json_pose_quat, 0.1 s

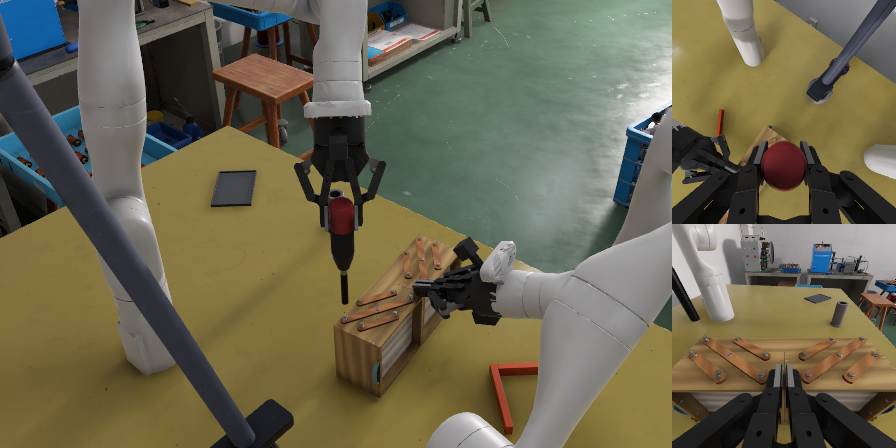R 388 -31 144, -13 92 -37, 99 14 0, 4. L 255 36 341, -37 -33 -87, -67 74 0, 35. Camera -348 -544 945, 57 56 -60, 68 -73 -4
{"right": {"position": [0.388, -0.031, 0.144], "rotation": [0.425, -0.541, -0.624, -0.370], "gripper": 0.004}, "left": {"position": [0.255, 0.036, 0.341], "rotation": [0.240, 0.348, -0.902, 0.091], "gripper": 0.035}}

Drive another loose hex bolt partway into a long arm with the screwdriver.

{"right": {"position": [0.387, -0.032, 0.139], "rotation": [0.421, -0.543, -0.627, -0.366], "gripper": 0.007}, "left": {"position": [0.255, 0.036, 0.335], "rotation": [0.240, 0.348, -0.902, 0.090], "gripper": 0.021}}
